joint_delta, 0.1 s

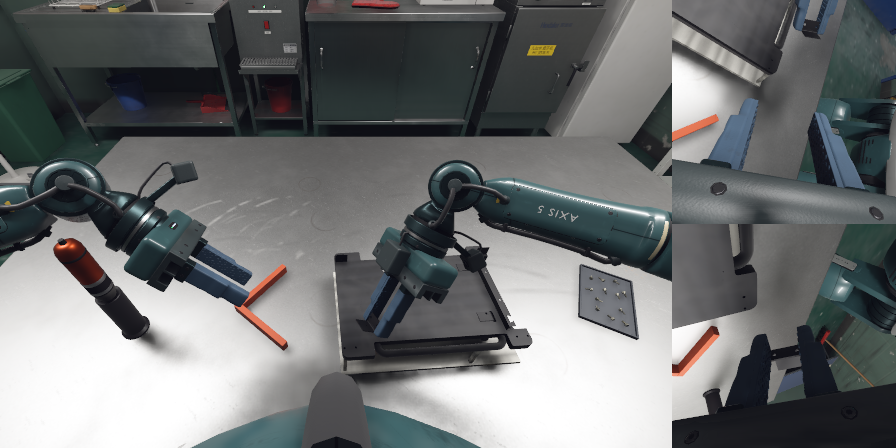R joints 69 39 -80 105 -69 79 133, 343 -59 917, -45 43 -78, -88 -37 30, 23. L joints 65 66 -73 117 -58 60 -31, 360 127 977, -14 -76 -63, -89 -17 41, 43. Torso joints 396. Base. Head 0 44. Camera 112 0 1327, 72 0 -69, 0 -100 0

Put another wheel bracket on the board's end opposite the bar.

R495418490418536501581497 L429486488521509376505505 B500500500
